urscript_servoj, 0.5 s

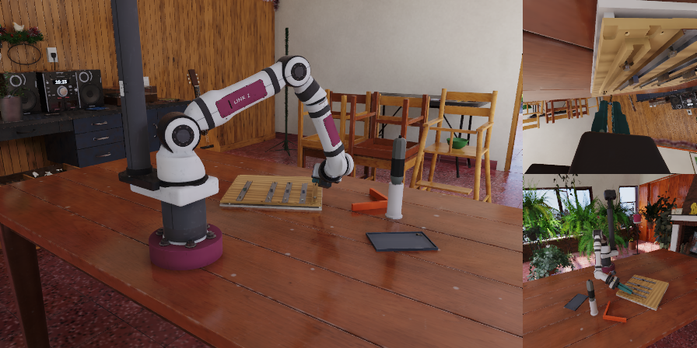R joints 28 60 96 73 70 24, 518 -41 62, 62 64 -45, -61 76 24, 6. Camera -596 -710 457, 75 60 -28, 63 -78 -1
servoj([0.4946, 1.0501, 1.6678, 1.2777, 1.2240, 0.4166])
rq_move(236)

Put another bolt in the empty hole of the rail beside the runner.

servoj([0.2965, 1.1234, 1.7123, 1.7067, 1.2551, -0.1115])
rq_move(255)
